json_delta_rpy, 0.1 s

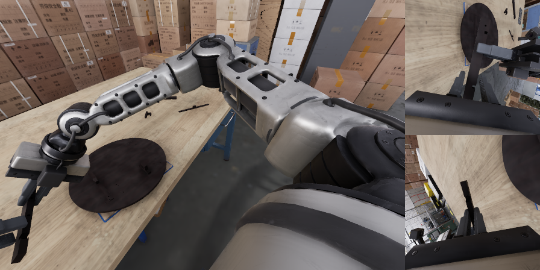R 479 67 146, 17 72 -67, -15 -66 -74, 9. L 415 99 153, 20 -69 -70, -17 -73 67, 34. Base. Head -46 40. Camera 99 -61 463, 53 -55 -64, -72 -70 0

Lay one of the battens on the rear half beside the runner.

{"right": {"grip": 0.05}, "left": {"position": {"x": -1.2, "y": 6.8, "z": 7.0}}}
